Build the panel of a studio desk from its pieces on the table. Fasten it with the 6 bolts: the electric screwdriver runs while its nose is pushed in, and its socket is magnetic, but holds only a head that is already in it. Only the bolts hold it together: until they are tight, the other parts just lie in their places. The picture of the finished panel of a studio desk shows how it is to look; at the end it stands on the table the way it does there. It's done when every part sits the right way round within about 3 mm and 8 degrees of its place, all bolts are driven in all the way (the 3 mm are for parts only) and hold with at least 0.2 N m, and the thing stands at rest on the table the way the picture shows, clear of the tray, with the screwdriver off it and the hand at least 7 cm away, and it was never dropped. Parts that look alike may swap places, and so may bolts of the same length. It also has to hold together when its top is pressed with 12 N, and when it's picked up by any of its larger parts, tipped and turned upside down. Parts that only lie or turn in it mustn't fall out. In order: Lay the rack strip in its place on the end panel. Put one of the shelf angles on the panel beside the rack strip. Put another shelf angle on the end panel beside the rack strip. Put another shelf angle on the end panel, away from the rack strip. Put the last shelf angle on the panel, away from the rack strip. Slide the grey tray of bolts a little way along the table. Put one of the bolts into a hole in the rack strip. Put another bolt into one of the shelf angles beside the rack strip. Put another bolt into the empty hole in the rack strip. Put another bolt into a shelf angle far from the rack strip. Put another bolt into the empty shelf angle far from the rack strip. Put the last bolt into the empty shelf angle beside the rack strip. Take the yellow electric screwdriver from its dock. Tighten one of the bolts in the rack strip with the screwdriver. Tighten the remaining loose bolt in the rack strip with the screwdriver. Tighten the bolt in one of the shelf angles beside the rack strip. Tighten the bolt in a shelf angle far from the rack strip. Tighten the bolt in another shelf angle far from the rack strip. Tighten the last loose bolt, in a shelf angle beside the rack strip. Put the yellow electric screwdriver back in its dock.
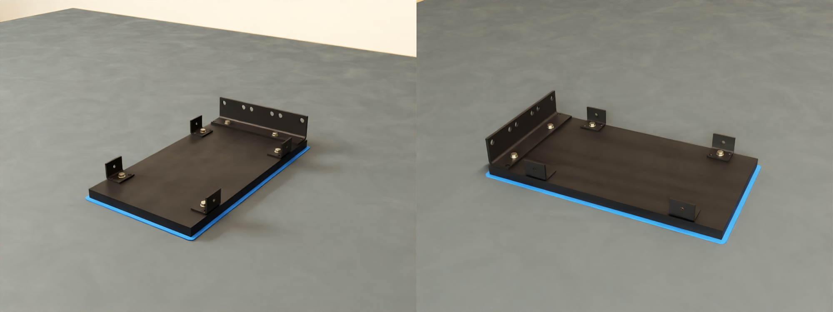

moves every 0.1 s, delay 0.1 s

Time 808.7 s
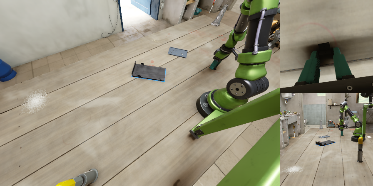C559 R625634388503600496418500443030e582521356

hold
R500500500500500500492
hold
hold
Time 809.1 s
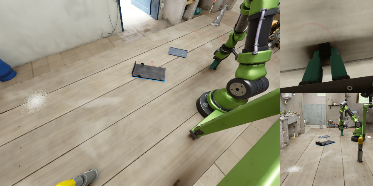C559 R625634388503600496418500443020e582521356

hold
R500500500500500500492
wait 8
R500497501
R500492501500501500500
R495487503501502500500
R488482505501504500500
